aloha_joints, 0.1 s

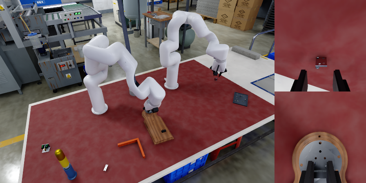R joints 32 16 8 124 21 62 34, 313 -18 74, -49 5 -87, 12 99 -1, 17. L joints -13 -7 -52 148 -36 33 -92, 208 695 95, -14 22 -97, -84 -55 0, 36. Camera 1057 -404 858, -74 30 -60, 41 91 -6
[-0.218, -0.127, -0.909, 2.591, -0.626, 0.577, -1.603, 0.40, 0.566, 0.287, 0.144, 2.167, 0.371, 1.089, 0.594, 0.19]

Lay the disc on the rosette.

[-0.218, -0.127, -0.909, 2.591, -0.625, 0.577, -1.604, 0.40, 0.566, 0.292, 0.144, 2.167, 0.372, 1.085, 0.593, 0.09]
